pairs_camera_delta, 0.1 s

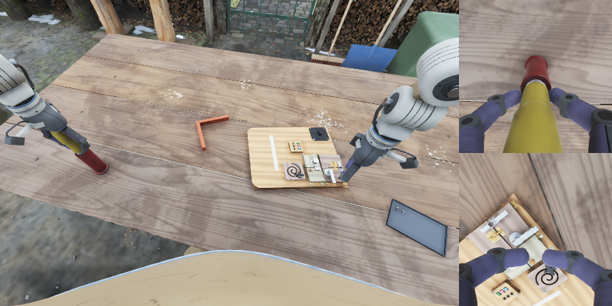R 321 51 537, 0 55 84, -64 64 -42, 12, tips 0 -14 130, 0 14 131. L -443 -19 558, 1 55 83, -98 -15 11, 28, tips 0 22 146, 0 -22 146. Base. Head 0 57. Camera 595, 0 -54 -84

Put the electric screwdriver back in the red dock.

R: position x=+0 y=+0 z=+0 grip=+1 thumb thumb_x=+0 thumb_y=-1 thumb_z=-1 index index_x=+0 index_y=-1 index_z=+0 | L: position x=+0 y=+0 z=+0 grip=+11 thumb thumb_x=+0 thumb_y=+7 thumb_z=+0 index index_x=+0 index_y=-6 index_z=+0 | base forward=+0 left=+0 turn_left=+0.0
